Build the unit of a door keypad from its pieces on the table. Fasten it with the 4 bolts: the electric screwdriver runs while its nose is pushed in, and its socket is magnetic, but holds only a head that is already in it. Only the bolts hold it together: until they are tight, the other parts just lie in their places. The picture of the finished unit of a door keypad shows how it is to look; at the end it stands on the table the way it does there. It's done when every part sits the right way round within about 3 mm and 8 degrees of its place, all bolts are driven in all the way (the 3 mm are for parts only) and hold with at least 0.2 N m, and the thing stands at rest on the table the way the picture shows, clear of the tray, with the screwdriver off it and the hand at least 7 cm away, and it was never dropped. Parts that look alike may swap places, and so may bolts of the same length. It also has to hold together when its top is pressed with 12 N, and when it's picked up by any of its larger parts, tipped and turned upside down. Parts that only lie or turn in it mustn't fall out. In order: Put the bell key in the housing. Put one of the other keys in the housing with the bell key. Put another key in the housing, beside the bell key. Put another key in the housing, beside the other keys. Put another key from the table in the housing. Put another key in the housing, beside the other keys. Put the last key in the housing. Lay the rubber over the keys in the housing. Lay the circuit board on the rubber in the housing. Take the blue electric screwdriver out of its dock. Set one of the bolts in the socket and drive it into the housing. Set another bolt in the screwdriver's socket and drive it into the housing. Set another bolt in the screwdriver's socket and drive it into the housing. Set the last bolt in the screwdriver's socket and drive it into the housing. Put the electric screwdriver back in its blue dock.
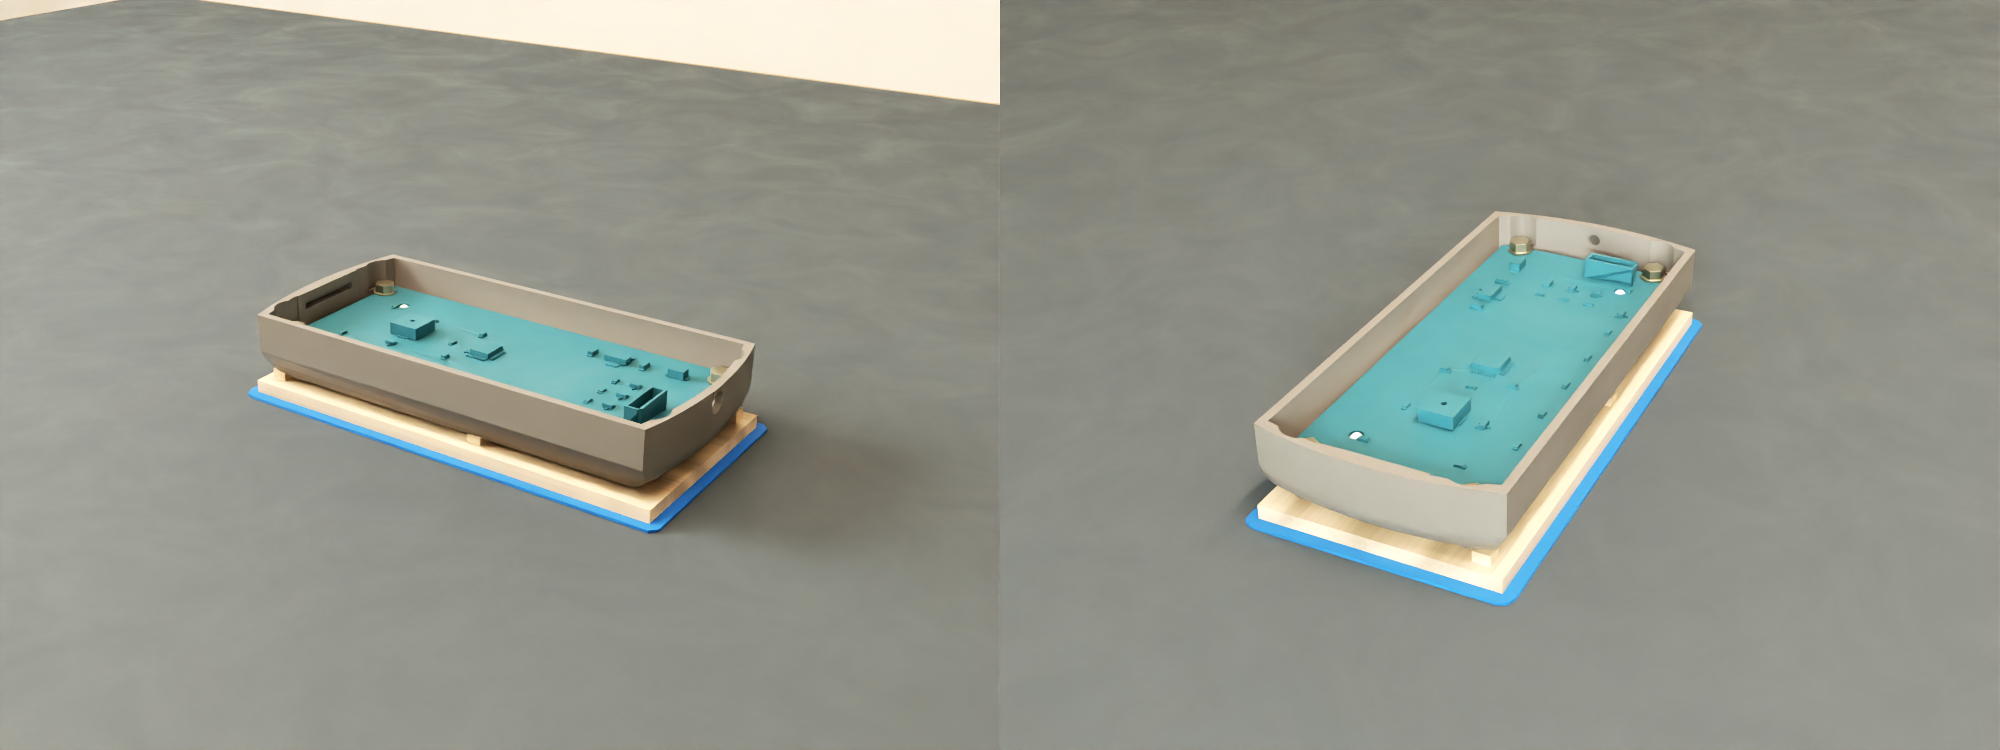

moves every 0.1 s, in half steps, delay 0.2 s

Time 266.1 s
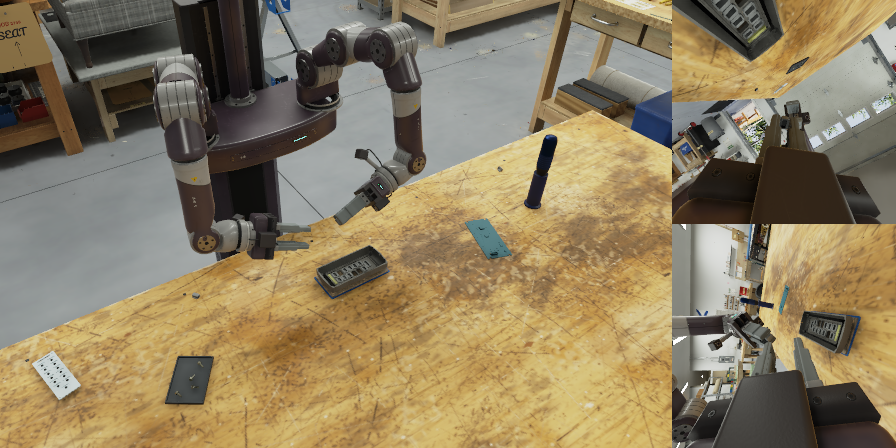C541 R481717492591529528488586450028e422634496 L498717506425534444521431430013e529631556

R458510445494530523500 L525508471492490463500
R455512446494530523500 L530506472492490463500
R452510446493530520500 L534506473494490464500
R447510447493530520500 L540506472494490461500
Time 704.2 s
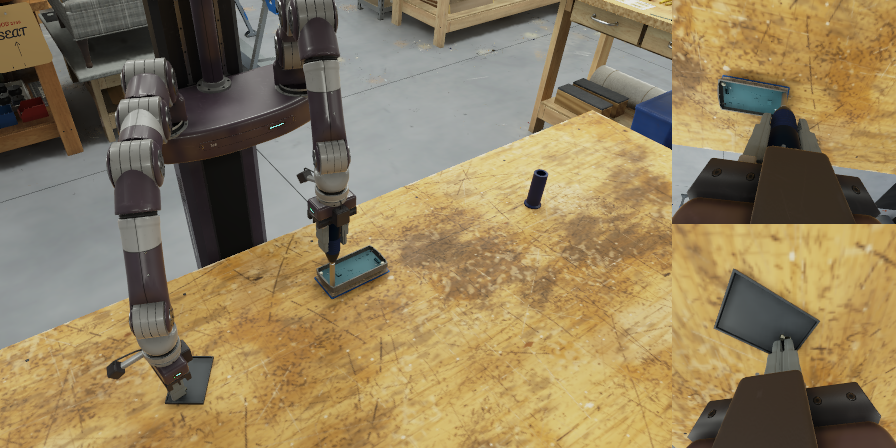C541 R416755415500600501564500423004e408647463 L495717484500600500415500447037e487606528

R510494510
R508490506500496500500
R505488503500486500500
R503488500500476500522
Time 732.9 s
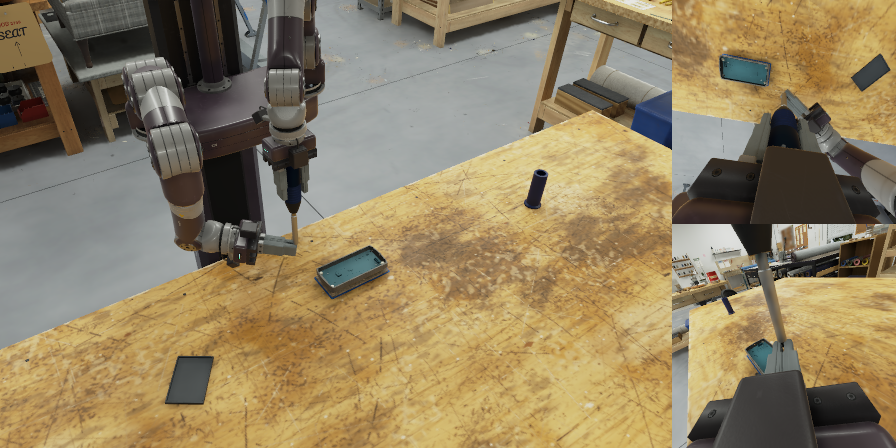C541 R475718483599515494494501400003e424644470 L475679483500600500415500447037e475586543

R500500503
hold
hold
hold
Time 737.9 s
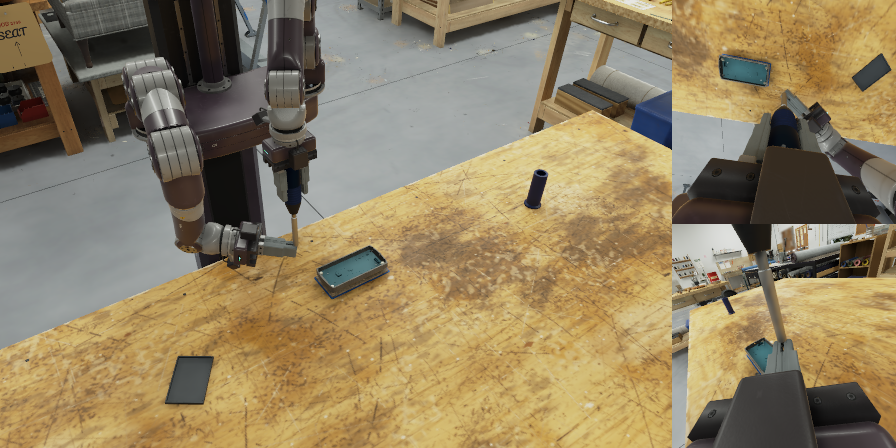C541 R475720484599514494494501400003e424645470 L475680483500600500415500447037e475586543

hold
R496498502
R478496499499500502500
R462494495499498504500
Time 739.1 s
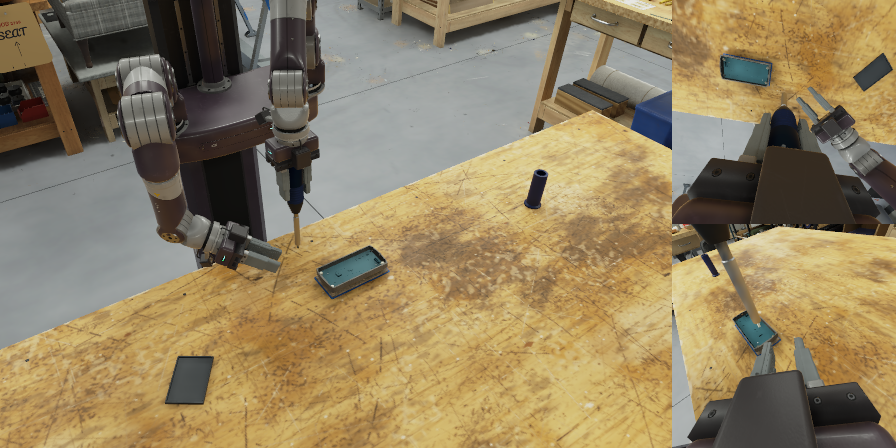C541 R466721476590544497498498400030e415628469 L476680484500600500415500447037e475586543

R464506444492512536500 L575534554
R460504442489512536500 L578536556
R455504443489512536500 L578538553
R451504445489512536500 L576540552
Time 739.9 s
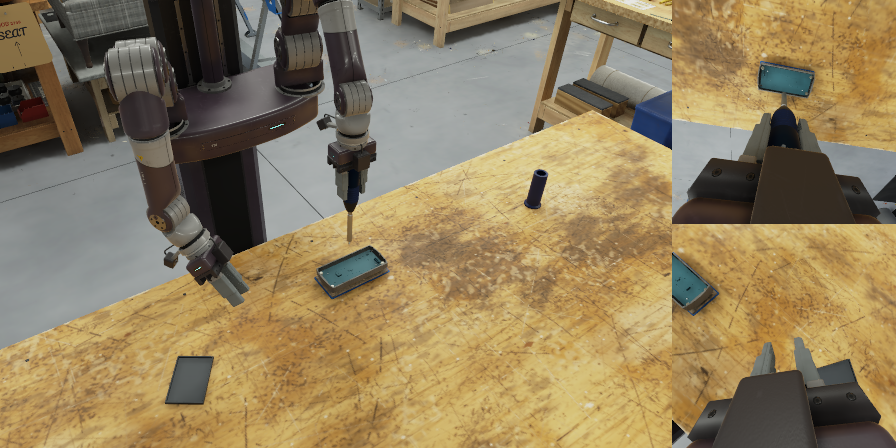C541 R446725451552582476487480403030e413609475 L508697505499600499415499447037e491586548

R427502465495510538500 L545536537
R423502474498510538500 L527528524
R429506496504508535500 L512514511
R442506515513504534500
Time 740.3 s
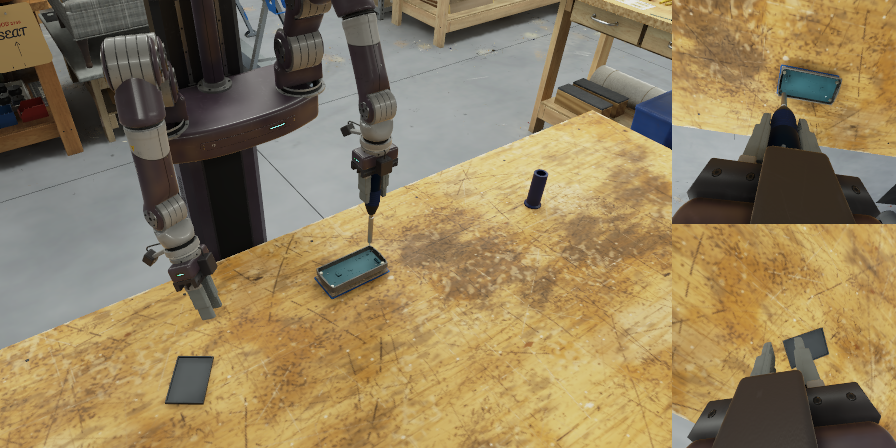C541 R433725443530591470486473405030e411606477 L519705513500600499415499447037e500590548

R466506520519502528500e508506523
R483506520522500521500 Le500500497
R488506516522500518500e507518515
R492502511526498511500 Le505498493
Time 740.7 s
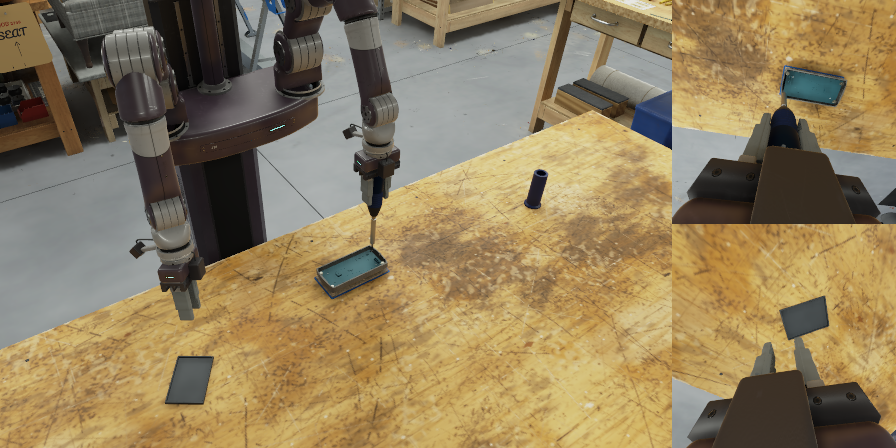C541 R422727445507597477488478403030e411605480 L521708514500600500415500447037e501592548

R497510515531498505500
R497516510520498500500
R496526509508498499500
R495512507503500500500
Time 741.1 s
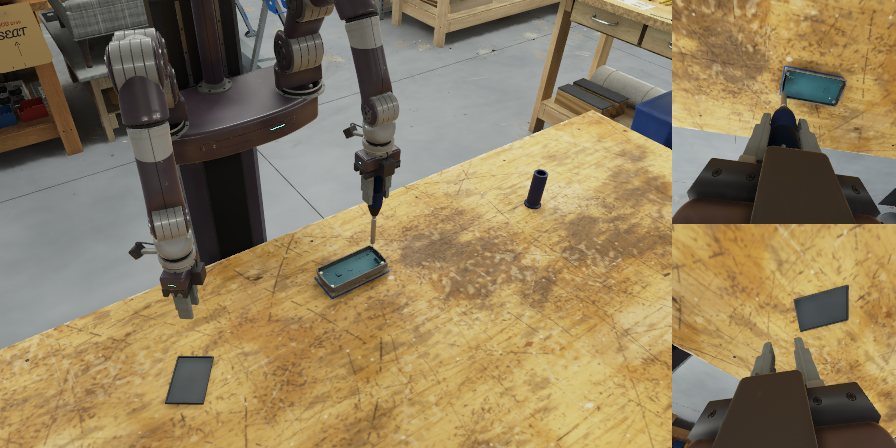C541 R420729448499600499491499400030e412608479 L521708514500600500415500447037e501591547

hold
R500498503
hold
hold
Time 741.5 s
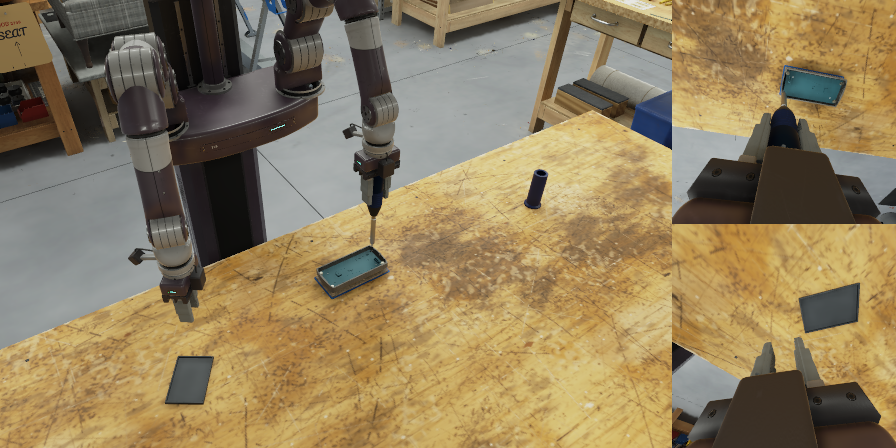C541 R420732449499600501491501400030e412611477 L521708514500600500415500447037e501592547

hold
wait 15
L498498503
L495506507
L494514508
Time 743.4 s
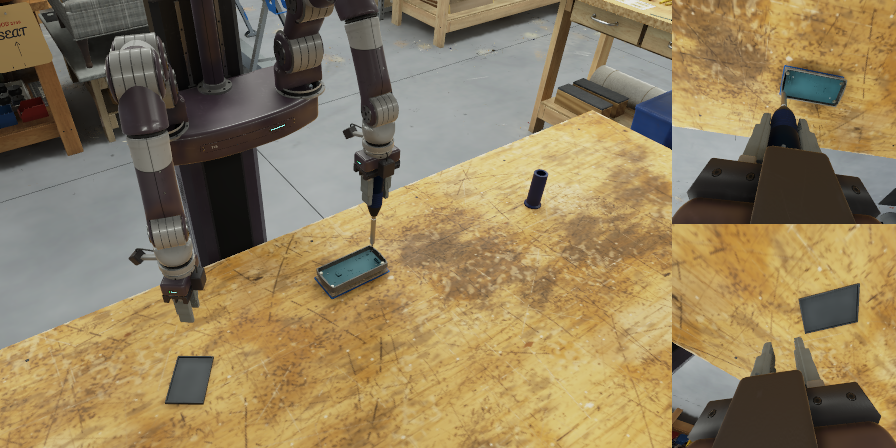C541 R420732449499600501491501400030e412611477 L521708514500600500415500447037e501592547

L497518508
L499516504
hold
L499498502
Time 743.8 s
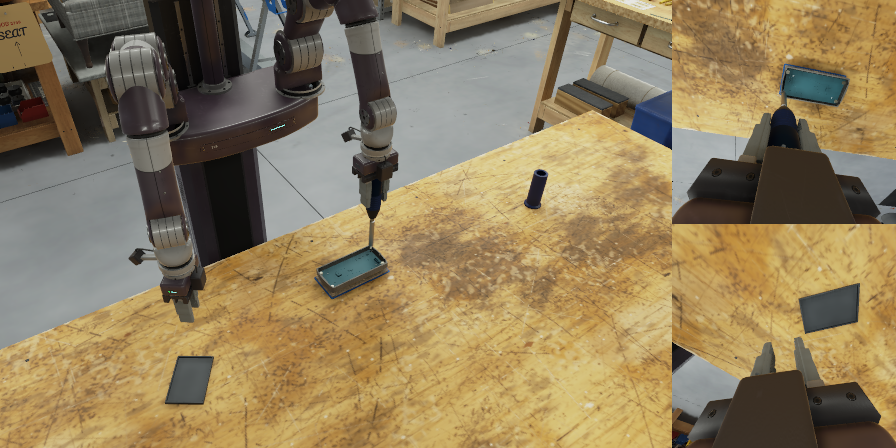C541 R420732449499600501491501400030e412611477 L520710515500600500415500447037e502593546

hold
hold
hold
hold
hold
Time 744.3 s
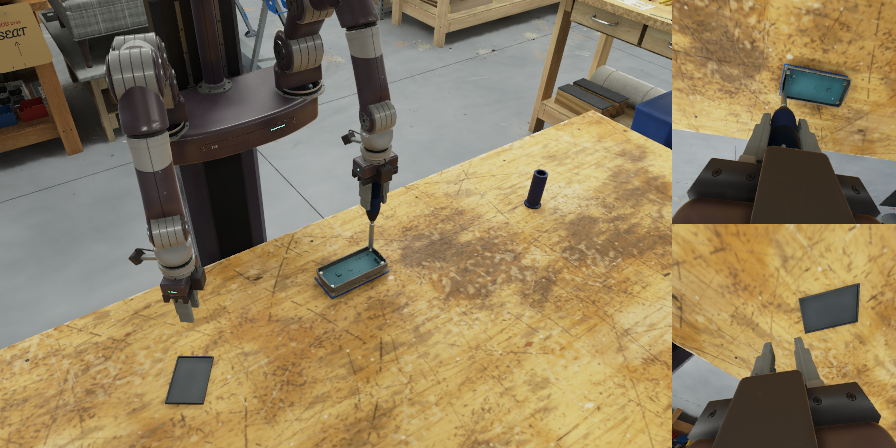C541 R420732449499600501491501400030e412611477 L520712515500600500415500447037e502594545

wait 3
L499498502
hold
L499502502
L499504502
L499504502
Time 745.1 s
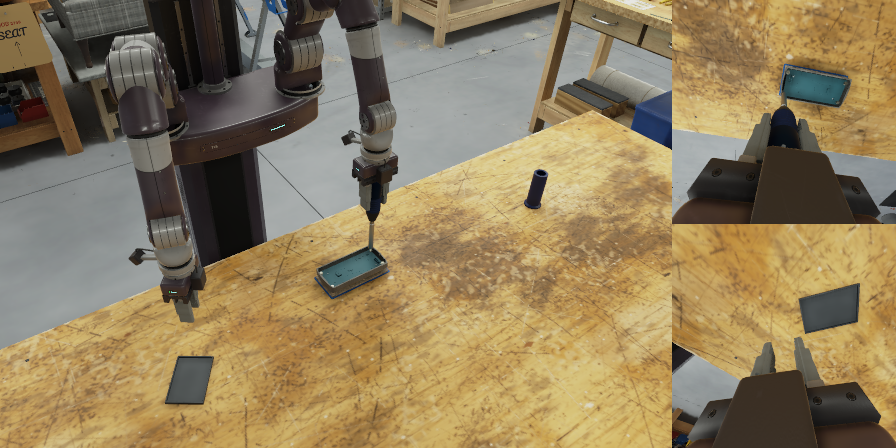C541 R420732449499600501491501400030e412611477 L520713515500600500415500447037e502594545

L499504502
L499504504
L499502504
L500500503
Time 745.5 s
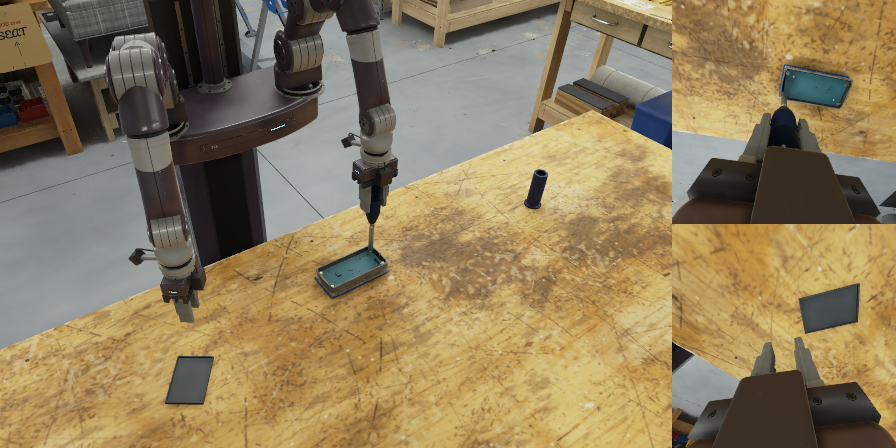C541 R420732449499600501491501400030e412611477 L520714515500600500415500447037e503595544

L499496502
hold
hold
hold
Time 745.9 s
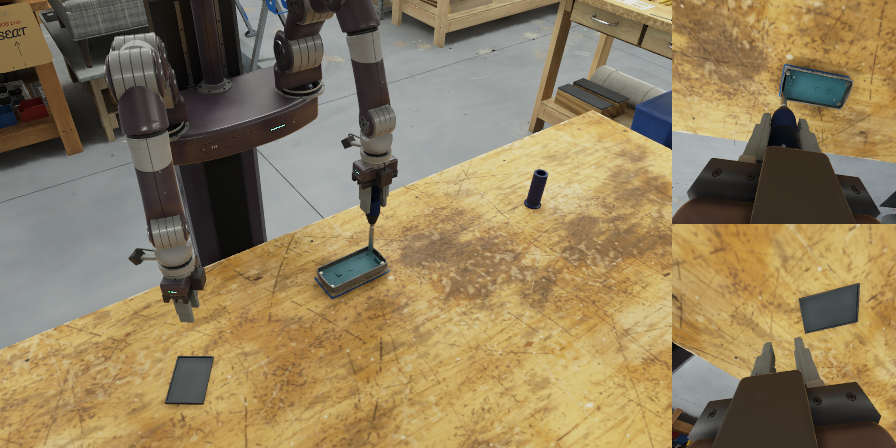C541 R420732449499600501491501400030e412611477 L520715515500600500415500447037e503596544

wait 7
L500500503
L500506503
L499512502
L499514502
hold
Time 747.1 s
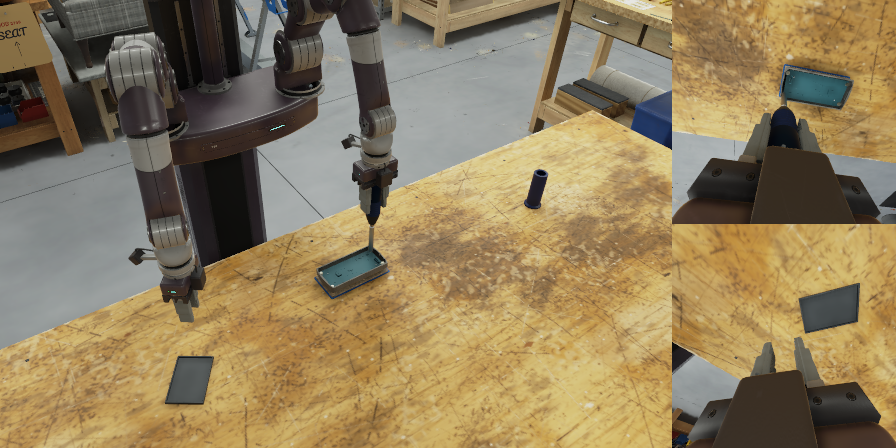C541 R420732449499600501491501400030e412611477 L520715515500600499415500447037e503596544

L500512503
hold
hold
hold
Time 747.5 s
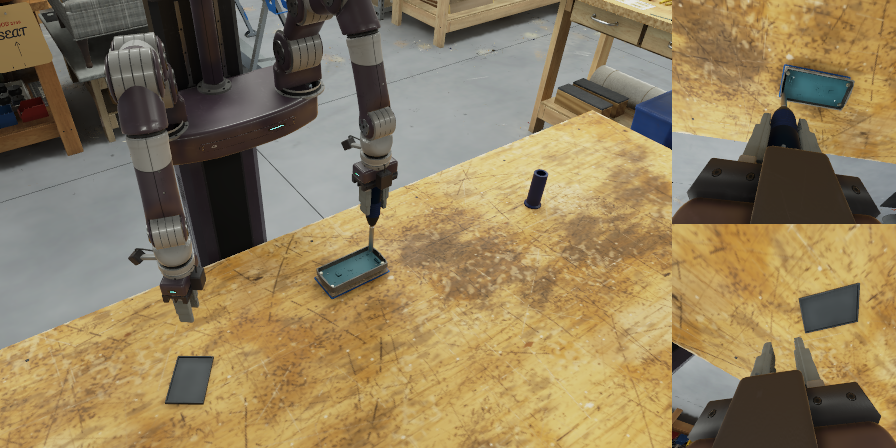C541 R420732449500600501491501400030e412611476 L520716515500600500415500447037e504597543

hold
L499510504
hold
hold
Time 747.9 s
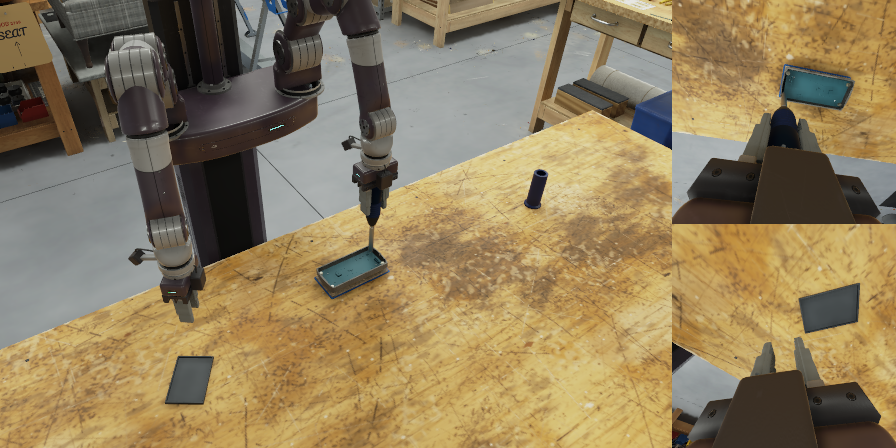C541 R420732449499600501491501400030e412611476 L520716515500600500415500447037e504597543

hold
L498510503
hold
hold
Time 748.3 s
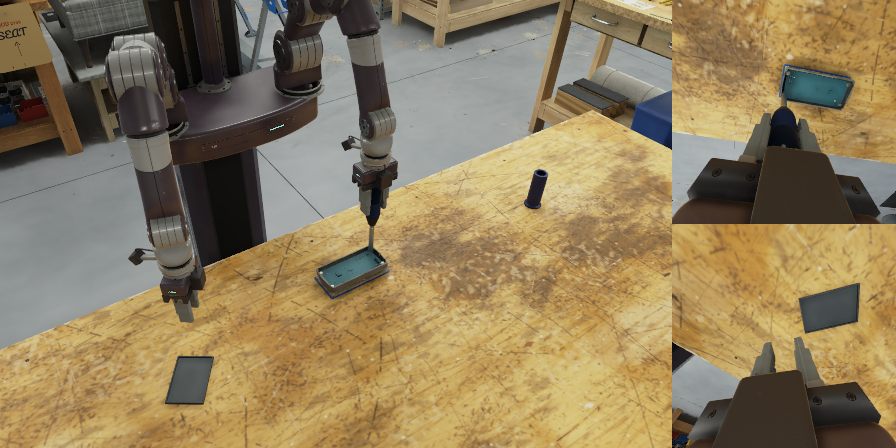C541 R420732449499600501491501400030e412611476 L520716515500600500415500447037e504597543

L500510503
hold
hold
L498512503
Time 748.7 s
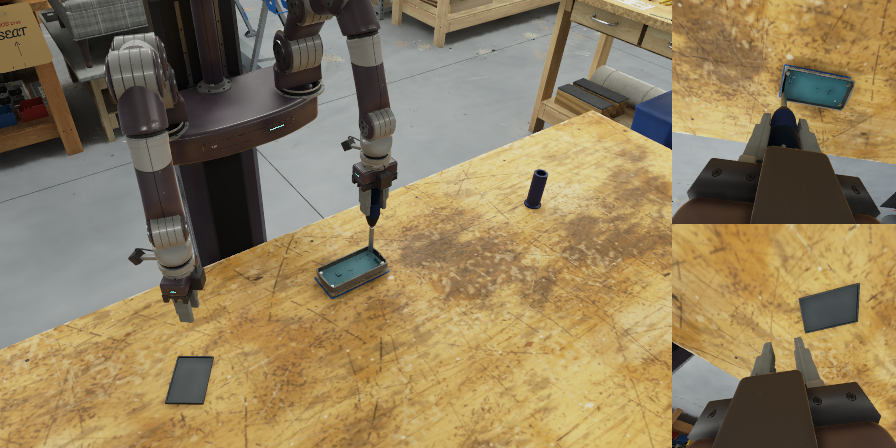C541 R420732449499600501491501400030e412611476 L520716515500600500415500447037e504597543

hold
L499510504
L500510503
hold
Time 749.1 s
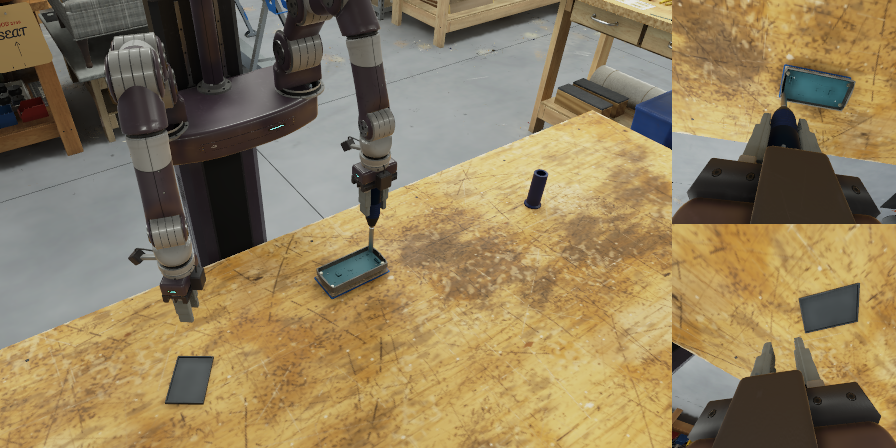C541 R420732449500600501491501400030e412611476 L520716515501600500415500447037e504597543

hold
L499510504
L499512504
hold
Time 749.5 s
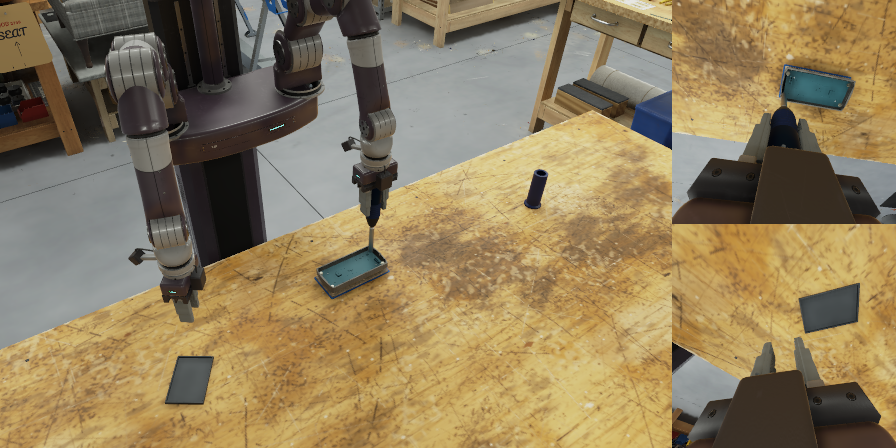C541 R420732449499600501491501400030e412611476 L520717515500600500415500447037e504597543

hold
hold
hold
hold
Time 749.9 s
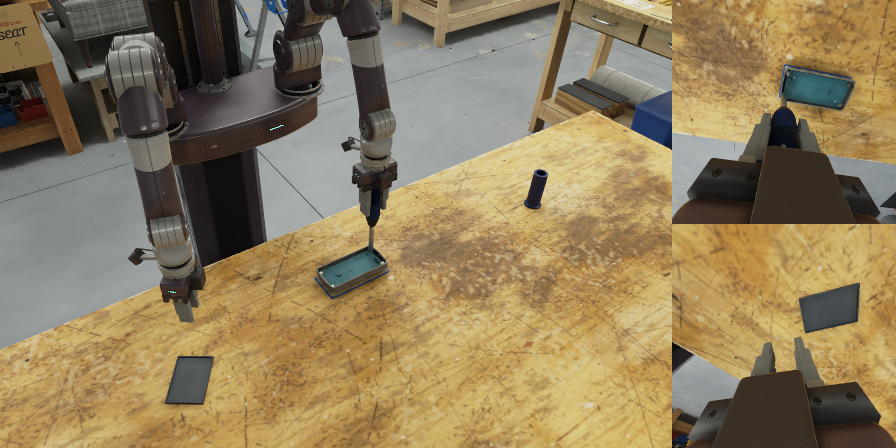C541 R420732449500600501491501400030e412611476 L520717515500600500415500447037e504598543

Le499514502
hold
hold
hold
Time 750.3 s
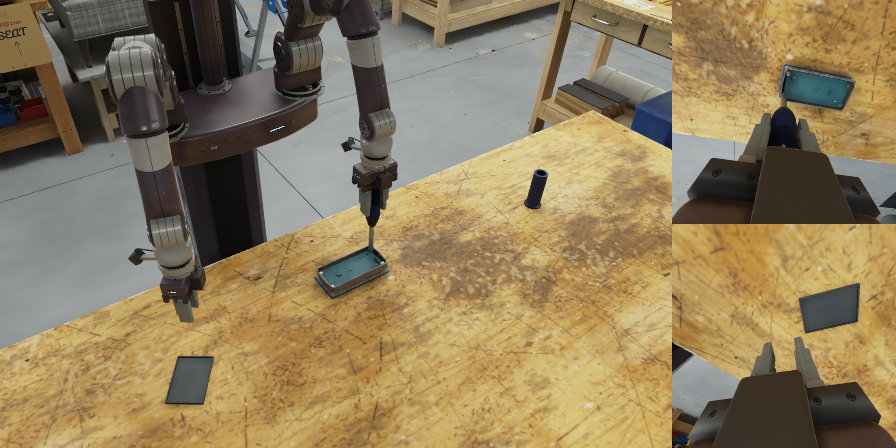C541 R420732449499600501491501400030e412611477 L520717515500600500415500447037e504598543

hold
L499506502
L498500503
L498496503
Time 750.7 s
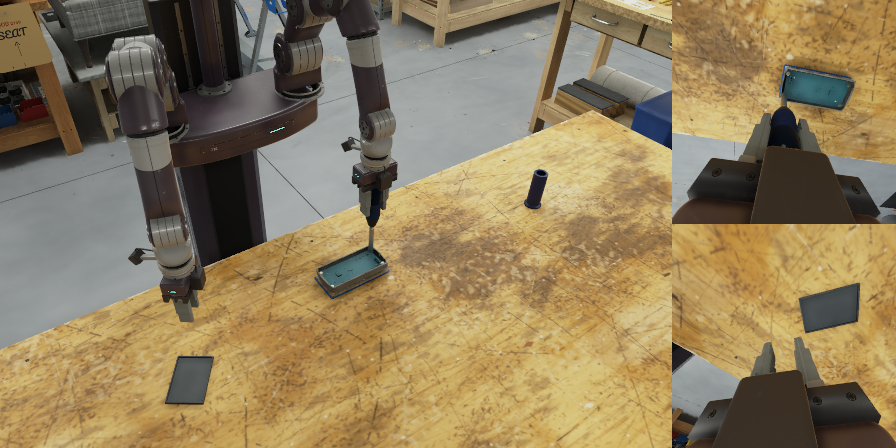C541 R420732449499600501491501400030e412611477 L520717515500600500415500447037e503598544

hold
hold
L500506503
L500510503
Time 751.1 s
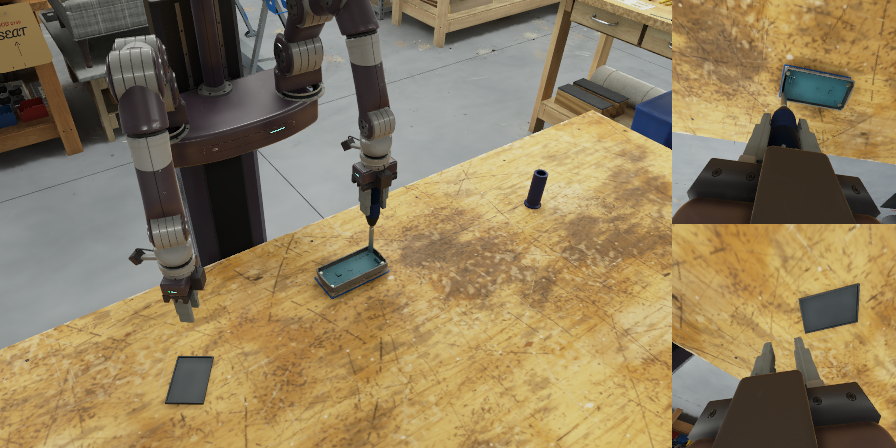C541 R420732449499600501491501400030e412611477 L520716515500600500415500447037e503597544

L498510503
L498510503
hold
hold
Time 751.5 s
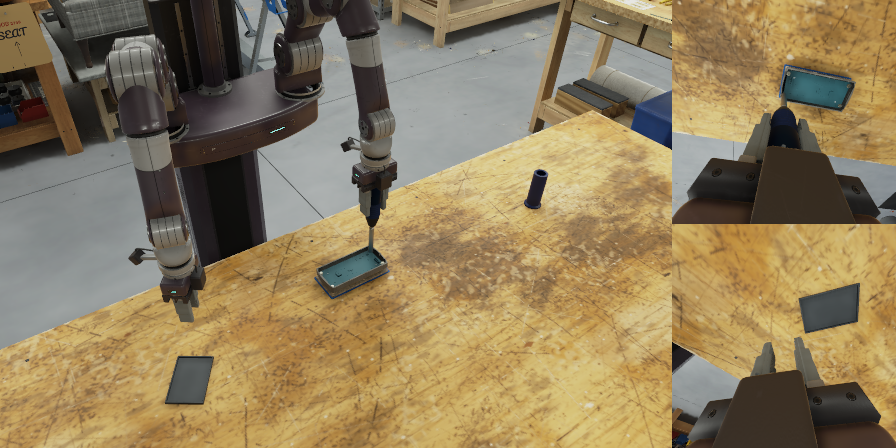C541 R420732449499600501491501400030e412611477 L520717515501600500415500447037e503598544

hold
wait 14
L498506503
L498500503
L498496503
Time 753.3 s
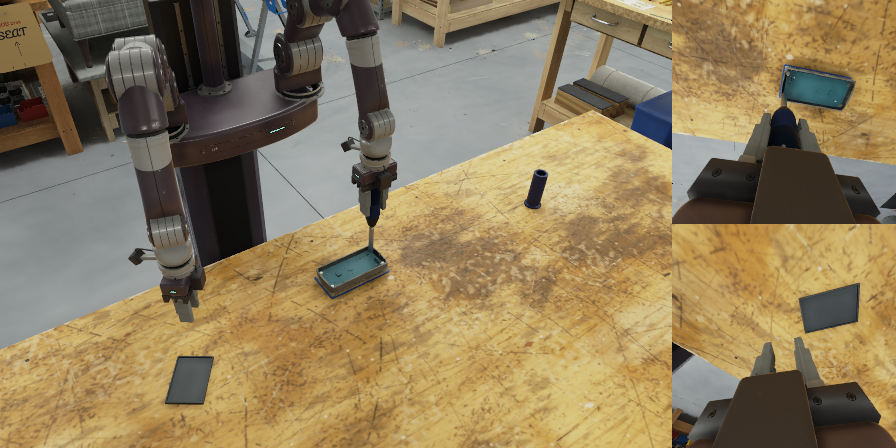C541 R420732449499600501491501400030e412611477 L520717515500600500415500447037e503598544

hold
L498504503
L499506502
L499510502
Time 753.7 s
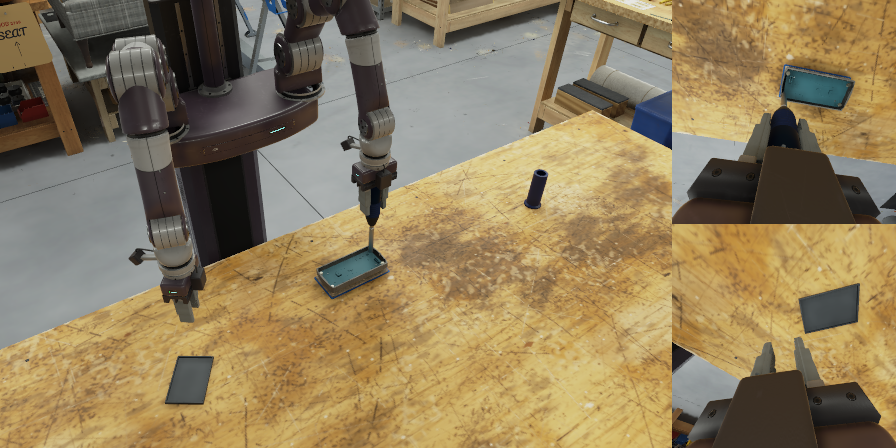C541 R420732449499600501491501400030e412611477 L520716515501600500415500447037e503597544

L499512502
L498510503
L498510503
hold
